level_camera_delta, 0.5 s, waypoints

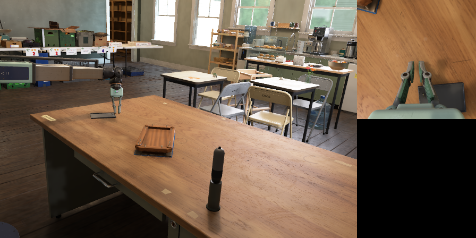R -330 513 1675, 13 89 -44, -96 0 -27, 11. Base. Camera 578, 2 31 95, 100 -6 0

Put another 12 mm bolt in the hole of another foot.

R451521614481507496500 B500500500
